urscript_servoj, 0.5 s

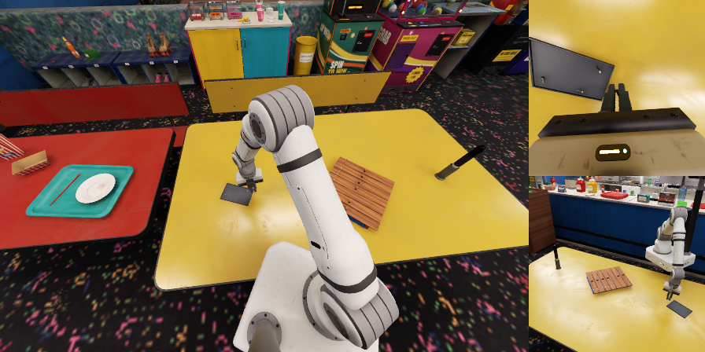R joints -53 46 105 -8 35 -153, 371 391 55, -1 -13 -99, 54 -84 11, 6. Torso joints 525. Base. Head 22 55. Camera -10 177 785, 53 22 -82, 38 -92 0
servoj([-0.9328, 0.8090, 1.8355, -0.1337, 0.6171, -2.6636])
rq_move(241)
set_torso([0.525])
set_base([0.000, 0.000, 0.0000])
set_head([0.3908, 0.9588])

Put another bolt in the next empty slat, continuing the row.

servoj([-0.8960, 0.7728, 1.9070, -0.5545, 0.7675, -1.9056])
rq_move(255)
set_base([0.000, 0.000, 0.0002])
set_head([0.3898, 0.9583])
